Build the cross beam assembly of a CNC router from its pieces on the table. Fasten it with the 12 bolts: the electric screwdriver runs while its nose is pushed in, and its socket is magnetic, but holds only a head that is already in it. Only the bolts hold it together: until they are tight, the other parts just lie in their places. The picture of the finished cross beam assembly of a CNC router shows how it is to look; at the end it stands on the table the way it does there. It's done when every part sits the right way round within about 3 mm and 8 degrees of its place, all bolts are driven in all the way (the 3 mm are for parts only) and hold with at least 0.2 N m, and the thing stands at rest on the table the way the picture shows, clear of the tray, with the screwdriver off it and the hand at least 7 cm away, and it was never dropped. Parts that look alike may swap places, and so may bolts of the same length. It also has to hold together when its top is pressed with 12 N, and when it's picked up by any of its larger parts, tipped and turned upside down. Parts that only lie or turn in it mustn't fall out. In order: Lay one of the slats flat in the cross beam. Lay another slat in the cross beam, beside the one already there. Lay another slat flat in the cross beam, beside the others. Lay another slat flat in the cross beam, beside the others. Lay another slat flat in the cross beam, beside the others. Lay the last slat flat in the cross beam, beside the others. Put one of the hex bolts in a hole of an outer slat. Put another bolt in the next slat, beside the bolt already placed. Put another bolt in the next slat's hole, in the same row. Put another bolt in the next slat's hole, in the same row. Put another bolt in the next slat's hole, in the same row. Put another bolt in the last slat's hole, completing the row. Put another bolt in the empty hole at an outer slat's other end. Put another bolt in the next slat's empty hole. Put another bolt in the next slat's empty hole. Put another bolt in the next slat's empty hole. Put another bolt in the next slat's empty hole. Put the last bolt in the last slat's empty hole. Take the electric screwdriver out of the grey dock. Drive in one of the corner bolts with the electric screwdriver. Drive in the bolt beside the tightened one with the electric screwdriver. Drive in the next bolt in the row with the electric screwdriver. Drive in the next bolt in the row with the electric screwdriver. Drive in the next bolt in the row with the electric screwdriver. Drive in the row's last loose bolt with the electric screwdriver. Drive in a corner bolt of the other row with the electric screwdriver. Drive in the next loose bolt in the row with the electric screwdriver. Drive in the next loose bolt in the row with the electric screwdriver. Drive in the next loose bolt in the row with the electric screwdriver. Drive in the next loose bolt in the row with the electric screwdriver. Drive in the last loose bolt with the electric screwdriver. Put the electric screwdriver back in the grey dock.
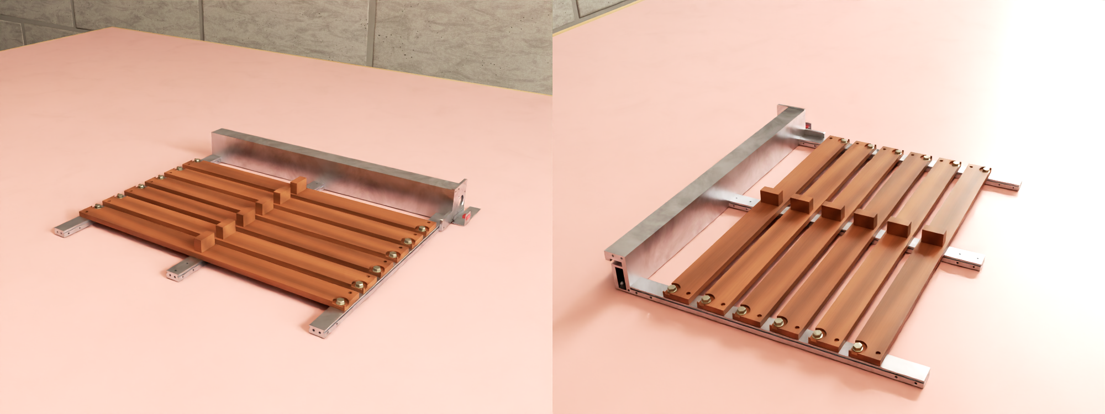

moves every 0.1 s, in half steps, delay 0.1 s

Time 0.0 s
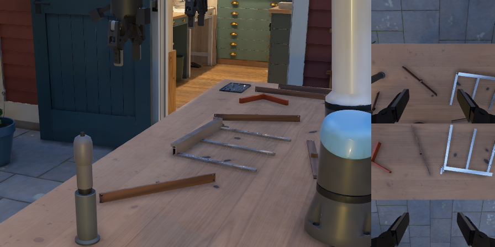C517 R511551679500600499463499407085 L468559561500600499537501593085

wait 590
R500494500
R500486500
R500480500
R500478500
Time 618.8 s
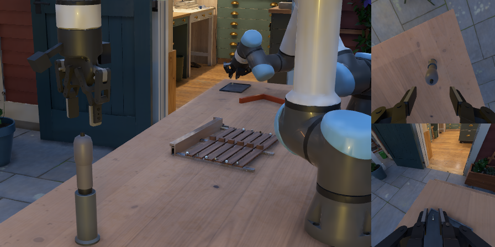C517 R556619810485566574599512509020 L456568476500600500429500570062

hold
hold
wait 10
R500500500500500500490
R500504500
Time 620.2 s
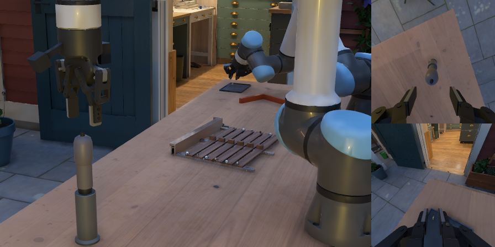C517 R556619810485565574599512510020 L456568476500600500429500570062

R498508501
R498508501
R500508500
R499508498
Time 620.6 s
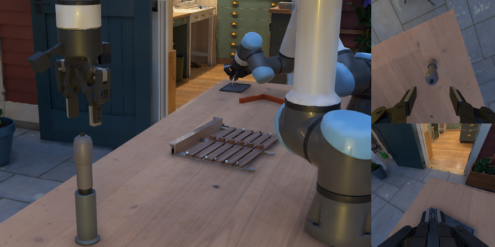C517 R556621810485565574599512510010 L456568476500600500429500570062

R497508499
R498506501
R499506503
R499506503
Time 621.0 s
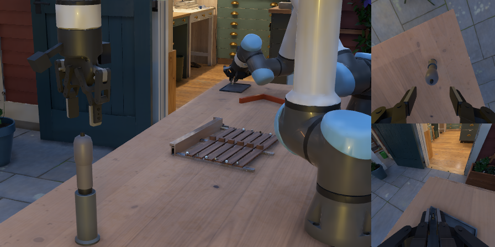C517 R556622810485565574599512510010 L456568476500600500429500570062

R500506500
R500506500
hold
R500504500
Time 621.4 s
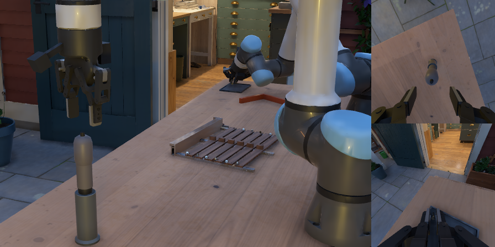C517 R556624810485565574599512510010 L456568476500600500429500570062

R500504500
R500506500
R498504501
R498506501
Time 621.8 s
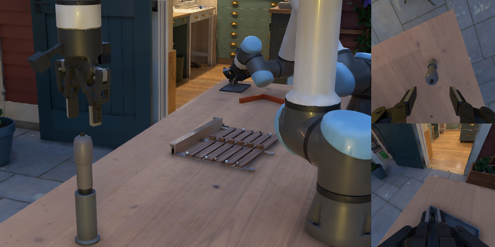C517 R556624810485565574599512510010 L456568476500600500429500570062

R500500500
hold
hold
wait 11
R500500500500500500490
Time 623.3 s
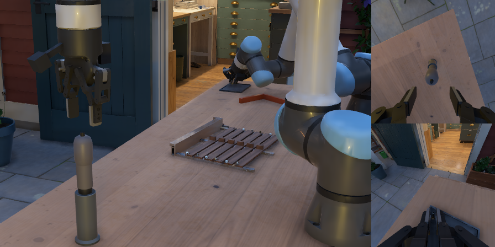C517 R556624810485565574599512510010 L456568476500600500429500570062

hold
hold
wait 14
R498498501
R498490501
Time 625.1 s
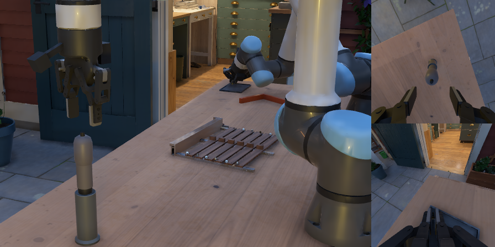C517 R556624810485565574599512510006 L456568476500600500429500570062

R500482500
R500478500
R500472491498500501500
R499460474496502500500
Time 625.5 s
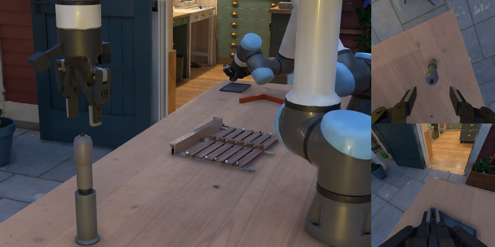C517 R556621810485565574599512510006 L456568476500600500429500570062

R498460448493504499500
R496468420488506499500
R494480403484508499500
R494488399479510499500
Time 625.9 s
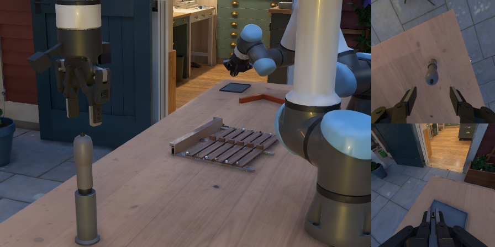C517 R555613799486569571599513507006 L456568476500600500429500570062

R495494396478510499500
R494496394475510499500
R493498395473512499500
R494500394471512500500
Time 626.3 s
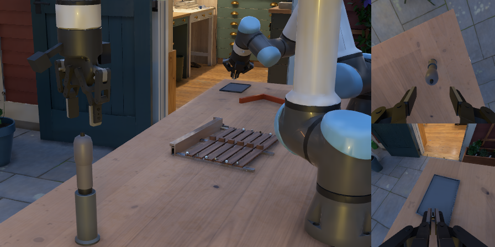C517 R554611774491580559599513497006 L456568476500600500429500570062

R494502394471512500500
R492500393470512501500
R491502396468512502500
R492500393468512502500
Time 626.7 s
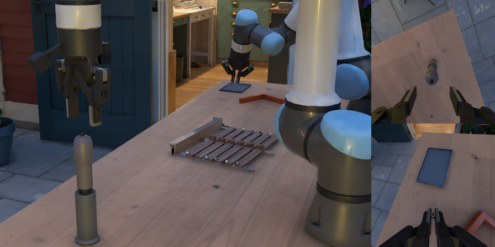C517 R552612754495589545598513486006 L456568476500600500429500570062

R494500392468512502500
R493500395466512503500
R492500393467512505500
R490500394467512505500
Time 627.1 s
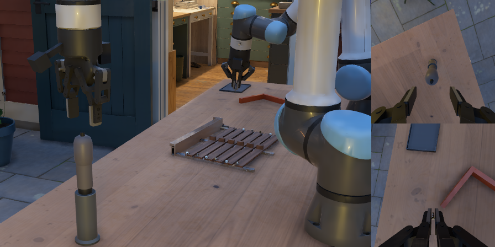C517 R551612731496597524596510475006 L456568476500600500429500570062

R489498392468512506500
R489500392468512506500
R491500396469510506500
R490502394470510507500
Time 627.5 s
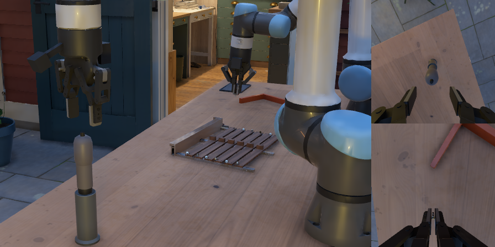C517 R549612708493600503593507465006 L456568476500600500429500570062

R489500392471510509500
R491500392473508508500
R491498392475508507500
R494496392475508507500
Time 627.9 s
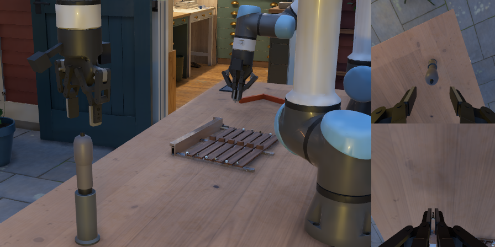C517 R547612685488598484590504457006 L456568476500600500429500570062

R493498397477506508500
R493502400479506508500
R492508409483506506500
R490512423487504506500
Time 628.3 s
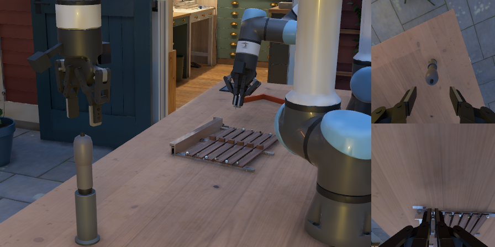C517 R546611662482594471588502452006 L456568476500600500429500570062

R492520442489502505500
R496528458
R498528477
R498520490498500501500
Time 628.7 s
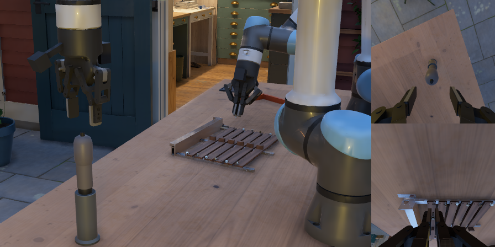C517 R544615649479591465587501450006 L456568476500600500429500570062

R497512499
hold
hold
hold
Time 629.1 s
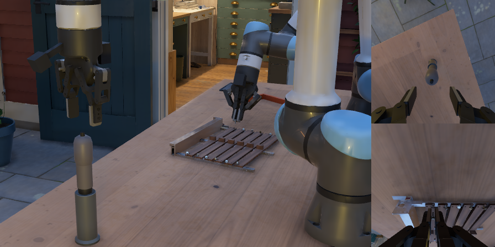C517 R544618648479591464587501450006 L456568476500600500429500570062

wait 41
R500502500
R500506500
R500510500
R500510500
R499510498
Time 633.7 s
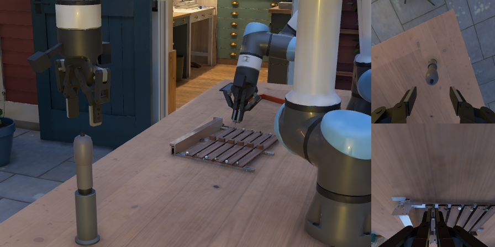C517 R544619648479591464587501450006 L456568476500600500429500570062

R501510497
R502510499
R500508500
hold
